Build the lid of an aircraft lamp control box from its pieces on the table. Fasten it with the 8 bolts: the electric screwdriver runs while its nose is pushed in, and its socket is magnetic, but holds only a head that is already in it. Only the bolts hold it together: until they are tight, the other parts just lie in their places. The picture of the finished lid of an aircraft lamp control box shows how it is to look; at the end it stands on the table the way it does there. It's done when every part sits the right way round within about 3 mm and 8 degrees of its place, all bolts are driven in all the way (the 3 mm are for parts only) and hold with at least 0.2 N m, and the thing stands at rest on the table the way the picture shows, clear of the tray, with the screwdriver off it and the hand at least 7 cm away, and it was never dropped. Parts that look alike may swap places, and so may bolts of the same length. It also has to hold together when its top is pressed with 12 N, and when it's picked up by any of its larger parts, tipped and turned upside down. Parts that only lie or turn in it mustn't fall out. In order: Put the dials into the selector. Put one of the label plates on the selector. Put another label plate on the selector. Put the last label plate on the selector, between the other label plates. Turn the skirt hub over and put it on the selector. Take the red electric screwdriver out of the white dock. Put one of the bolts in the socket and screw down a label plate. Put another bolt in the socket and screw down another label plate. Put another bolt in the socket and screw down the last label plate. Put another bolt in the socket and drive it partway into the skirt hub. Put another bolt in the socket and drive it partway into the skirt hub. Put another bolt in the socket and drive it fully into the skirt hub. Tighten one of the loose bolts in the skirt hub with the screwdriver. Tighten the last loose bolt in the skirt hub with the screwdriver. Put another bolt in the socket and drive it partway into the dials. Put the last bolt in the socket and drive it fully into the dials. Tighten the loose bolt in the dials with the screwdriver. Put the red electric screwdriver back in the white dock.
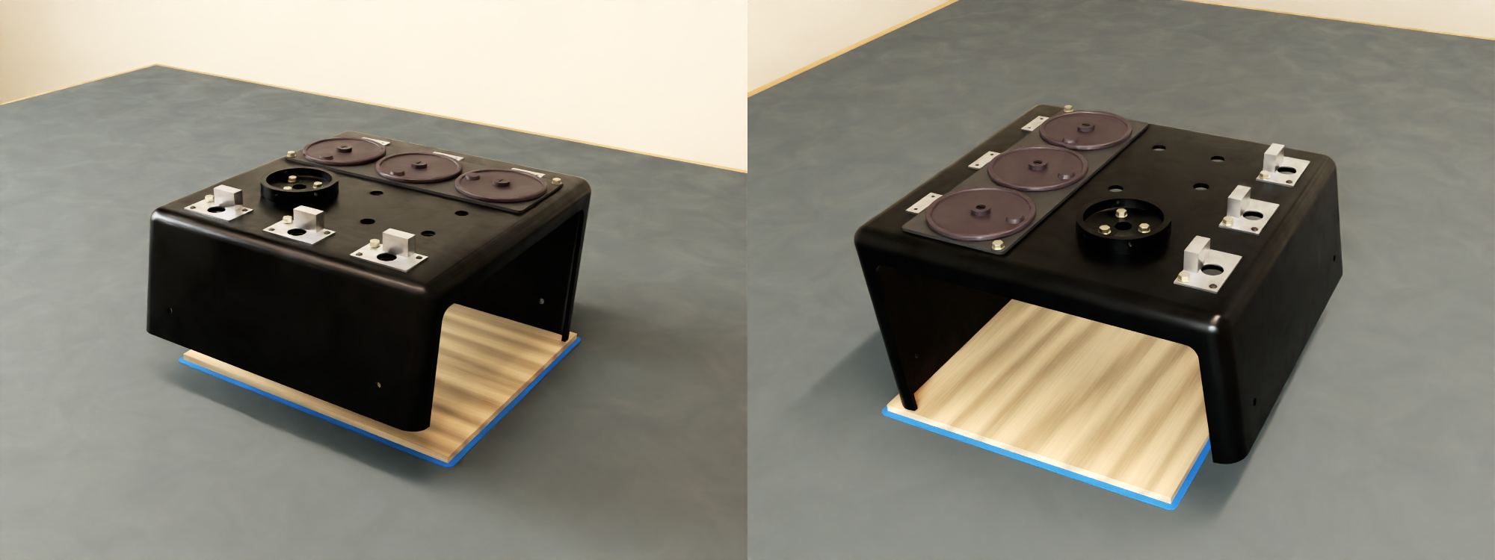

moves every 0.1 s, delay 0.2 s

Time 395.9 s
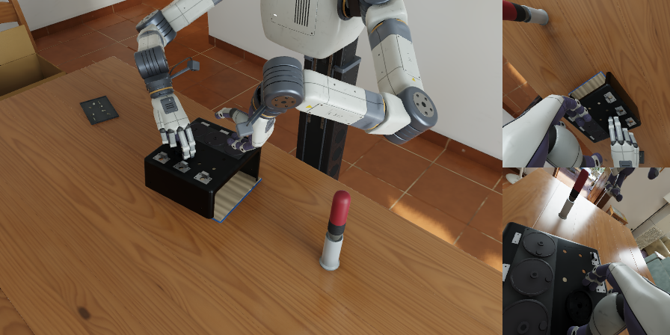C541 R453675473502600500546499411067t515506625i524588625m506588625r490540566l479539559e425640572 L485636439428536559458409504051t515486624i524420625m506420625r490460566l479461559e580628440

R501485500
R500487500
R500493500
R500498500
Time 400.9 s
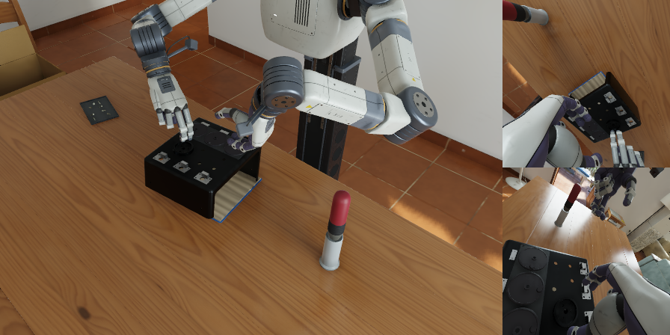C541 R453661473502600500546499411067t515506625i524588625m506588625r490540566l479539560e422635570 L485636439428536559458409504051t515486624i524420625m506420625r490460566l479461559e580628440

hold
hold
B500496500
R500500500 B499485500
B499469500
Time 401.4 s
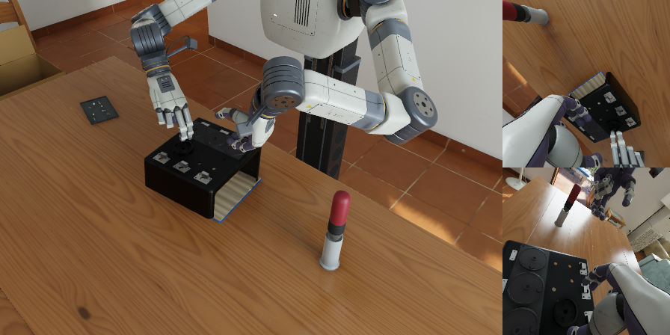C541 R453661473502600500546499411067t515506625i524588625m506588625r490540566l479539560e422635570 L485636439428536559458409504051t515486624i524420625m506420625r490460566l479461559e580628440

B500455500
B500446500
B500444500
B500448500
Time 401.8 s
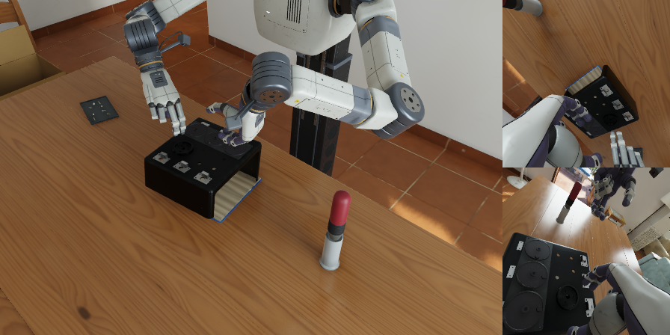C541 R445660481502600501546500411067t515506625i524588625m506588625r490540566l479539560e414635578 L478636447427535559459409504051t515486624i524420625m506420625r490460566l479461559e572628448

B500456500
B500470500
B500486500
hold
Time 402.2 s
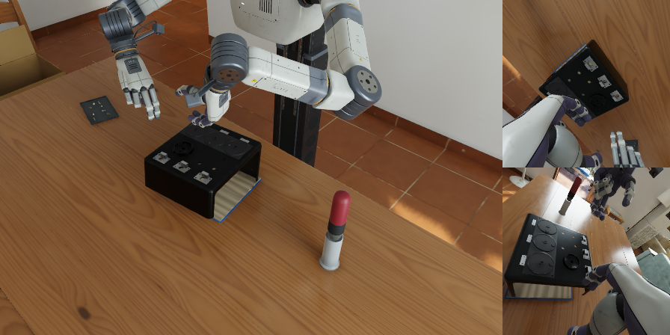C541 R428661497502600500546499411067t515506625i524588625m506588625r490540566l479539560e397635593 L460636463428536559458409504051t515486624i524420625m506420625r490460566l479461559e555628463

hold
hold
hold
R498500502500501500500
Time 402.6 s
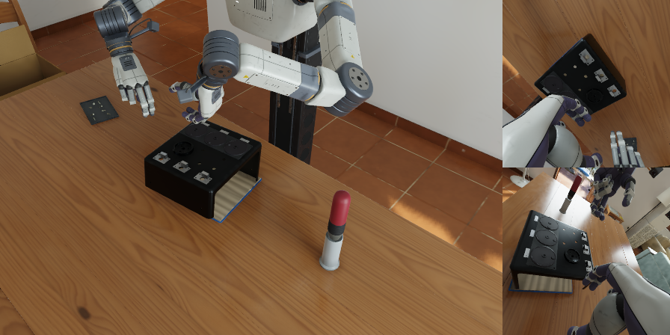C541 R426661499502600500546499411067t515506625i524588625m506588625r490540566l479539560e395635595 L458636465428536559458409504051t515486624i524420625m506420625r490460566l479461559e552628465

hold
hold
hold
hold
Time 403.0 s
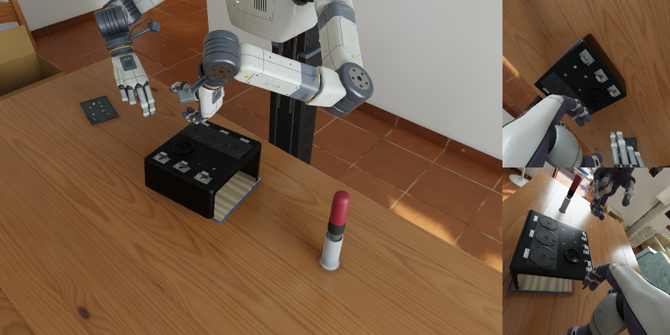C541 R425661499502600500545499411067t515506625i524588625m506588625r490540566l479539560e395635595 L458636465428536559458409504051t515486624i524420625m506420625r490460566l479461559e552628465

hold
hold
hold
hold
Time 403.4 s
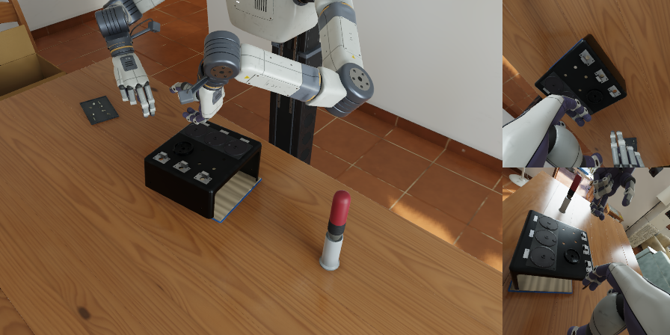C541 R425661499502600500545499411067t515506625i524588625m506588625r490540566l479539560e395635595 L458636465428536559458409504051t515486624i524420625m506420625r490460566l479461559e552628465

hold
Lt500500501
Lt500503501i500496501m500498500r500500501
Lt500511501i499488502m499492501r500502513l501501506
Lt500519500i498483501m499483501r498489539l501499527
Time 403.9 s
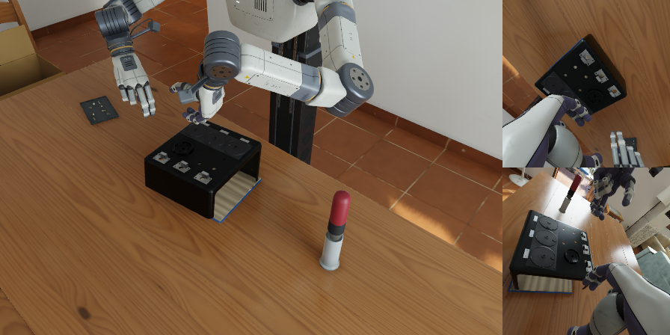C541 R425661499502600500545499411067t515506625i524588625m506588625r490540566l479539560e395635595 L458636465428536559458409504052t515487624i524420625m506420625r490460566l479461559e552628465

Lt500520499i498480498m498479500r497453553l497475546
Lt500515498i498486498m498482499r496435540l492440538
Lt500508498r500452517l492438515
Lr501478500l497465498
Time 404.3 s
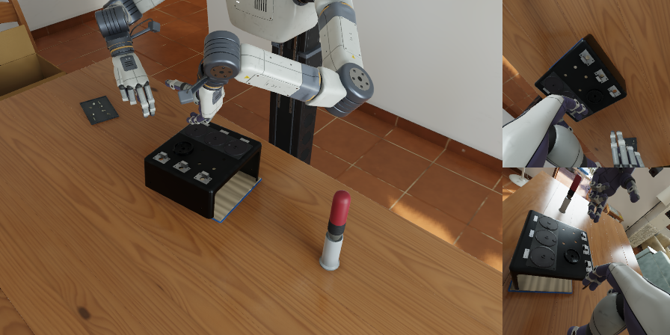C541 R425661499502600500545499411067t515506625i524588625m506588625r490540566l479539560e395635595 L458636465428536559458409504092t515507624i522399625m505400626r487435617l477451599e552628465

Lm500499500r501489498l500489495
Ll500493496
hold
hold
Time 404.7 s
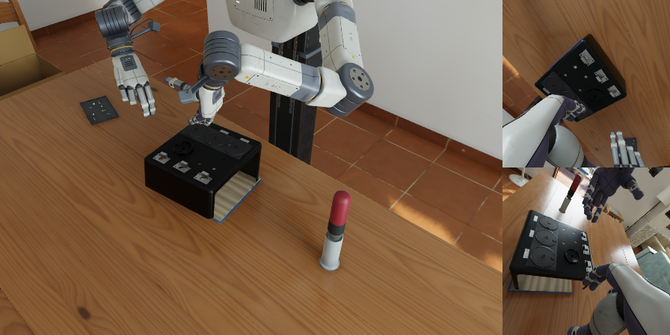C541 R425661499502600500545499411067t515506625i524588625m506588625r490540566l479539560e395635595 L458636465428536559458409504096t515512623i521396625m504394625r488396622l473402606e552628465

hold
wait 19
L502501499498501499500
L505502498495502499500e505493498
L510503495490504497500e511485495
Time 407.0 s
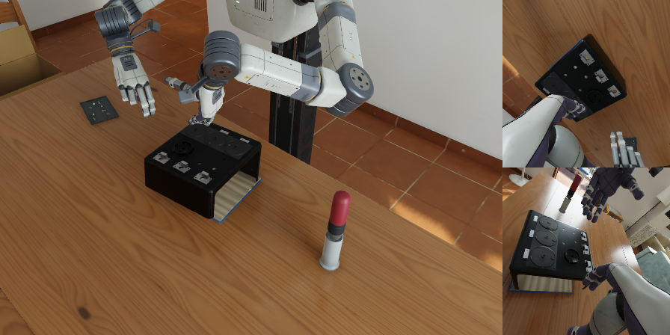C541 R425661499502600500545499411067t515506625i524588625m506588625r490540566l479539560e395635595 L458636465428536559458409504096t515512623i521396625m504394625r488393622l472397603e552628465

L515505493485506495500
L520507490480508494500
L523508489476510493500e517485498
L525509489473510492500e521479497
